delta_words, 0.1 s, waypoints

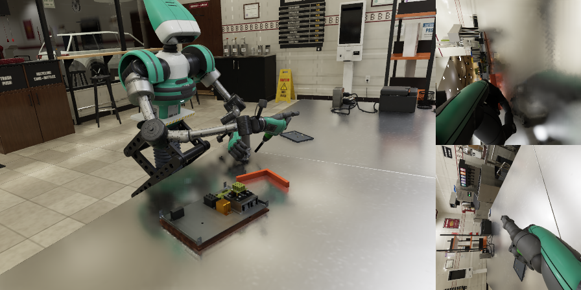R 237 300 1223, 36 -21 91, 84 50 -21, 0, tips 66 95 80, 22 46 77, 5 44 76, -11 41 75, -29 45 75. L 93 480 1181, 65 65 -39, 52 0 85, 0, tips 18 -39 106, 19 -51 108, 7 -44 65, -10 -41 58, -21 -41 53. Base. Camera 484, -2 32 95, 100 6 0

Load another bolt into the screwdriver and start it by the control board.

R left 21 down 3 near 35 tipaway 0t499500500i500500497m500501496r500502498l500500499 L left 1 down 1 tipleft 1t500497498i501503498m500500500r500501500l500501501 B500500500
